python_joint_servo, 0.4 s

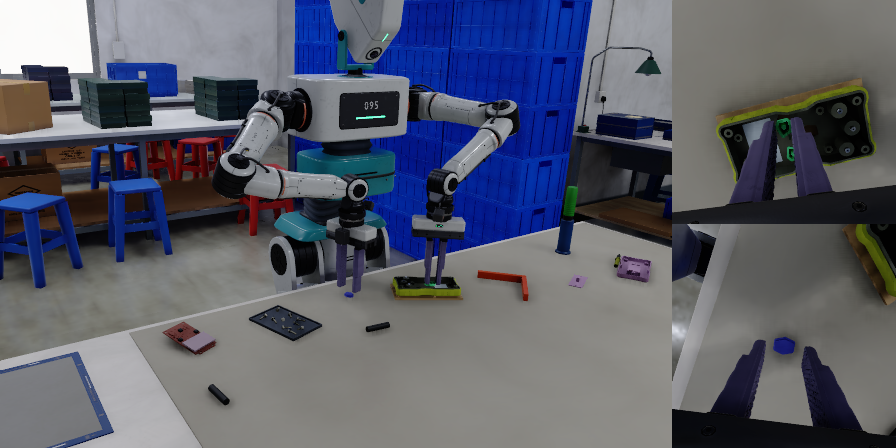R joints 62 47 -95 127 -121 82 -21, 299 -165 793, 0 0 -100, 97 25 0, 40. L joints 90 13 -117 96 -94 61 -134, 411 24 808, 1 -3 -100, -61 -79 2, 16. Torso joints 389. Base. Camera 1413 -984 1401, -78 54 -31, 56 83 3
right.servo_j([1.077, 0.822, -1.656, 2.224, -2.113, 1.433, -0.374])
right.gripper.move(0.040)
left.servo_j([1.567, 0.233, -2.040, 1.670, -1.635, 1.070, -2.347])
left.gripper.move(0.016)
torso.move(0.389)
base.move(0.000, 0.000, 0.000)

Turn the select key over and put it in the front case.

right.servo_j([1.077, 0.823, -1.656, 2.224, -2.113, 1.432, -0.374])
left.servo_j([1.547, 0.291, -2.071, 1.752, -1.778, 0.963, -2.268])
left.gripper.move(0.015)
